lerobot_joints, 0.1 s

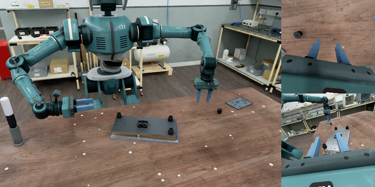R joints 53 58 -79 84 -6 65 -115, 449 -165 171, 0 100 0, 100 0 0, 44. L joints 95 70 -112 91 -88 72 3, 447 430 100, 0 -1 -100, -30 -95 1, 44. Torso joints 382. Base. Camera 1296 -184 656, -85 26 -47, 29 96 1
{"right_j1.pos": 53.3, "right_j2.pos": 58.4, "right_j3.pos": -79.5, "right_j4.pos": 84.1, "right_j5.pos": -6.2, "right_j6.pos": 64.6, "right_j7.pos": -115.0, "right_grip.pos": 40, "left_j1.pos": 94.7, "left_j2.pos": 70.3, "left_j3.pos": -112.2, "left_j4.pos": 91.4, "left_j5.pos": -88.2, "left_j6.pos": 72.1, "left_j7.pos": 2.9, "left_grip.pos": 40, "t1.pos": 381.6, "forward.pos": 0.0, "left.pos": 0.0, "turn_left.pos": 0.0}

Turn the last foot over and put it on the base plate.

{"right_j1.pos": 53.3, "right_j2.pos": 58.4, "right_j3.pos": -79.5, "right_j4.pos": 84.1, "right_j5.pos": -6.2, "right_j6.pos": 64.6, "right_j7.pos": -115.0, "right_grip.pos": 40, "left_j1.pos": 93.5, "left_j2.pos": 71.6, "left_j3.pos": -111.1, "left_j4.pos": 83.2, "left_j5.pos": -86.7, "left_j6.pos": 72.5, "left_j7.pos": 0.6, "left_grip.pos": 40, "t1.pos": 381.6, "forward.pos": 0.0, "left.pos": 0.0, "turn_left.pos": 0.0}
